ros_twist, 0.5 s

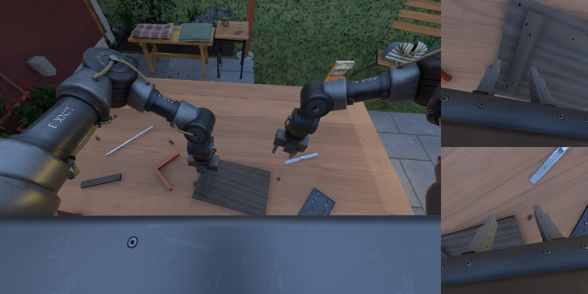R 449 -261 113, 0 -1 -100, -34 -94 1, 59. L 387 60 73, 1 0 -100, -21 -98 0, 43. Base. Head 0 60. Camera 117 -1 738, 50 0 -87, 0 -100 0

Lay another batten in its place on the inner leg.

right_twist: {linear: {x: 0.000, y: 0.000, z: 0.000}, angular: {x: 0.00, y: 0.00, z: 0.00}}
right_gripper: {position: 0.059}
left_twist: {linear: {x: -0.015, y: 0.204, z: 0.012}, angular: {x: 0.00, y: -0.01, z: 0.80}}
left_gripper: {position: 0.044}
cmd_vel: {linear: {x: 0.000, y: 0.000}, angular: {z: 0.000}}
head: {pan: 0.00, tilt: 0.00}
